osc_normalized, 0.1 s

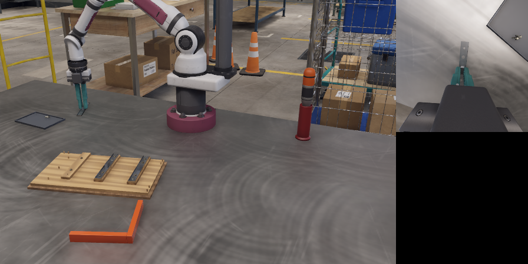R 49 -432 778, 0 0 -100, 44 -90 0, 7. Camera 1176 582 1318, -82 -39 -41, -42 91 -1

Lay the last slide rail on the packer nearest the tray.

[0.000, 0.000, 0.037, 0.000, 0.000, 0.000, 0.99]
